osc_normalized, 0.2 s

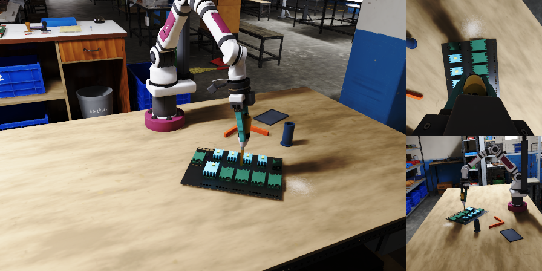R 458 112 151, 15 14 -98, 68 -74 0, 37. Camera 1222 -380 621, -80 37 -47, 41 91 2

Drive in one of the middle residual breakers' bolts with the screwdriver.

[0.000, 0.000, 0.000, 0.000, 0.000, 0.000, 0.98]
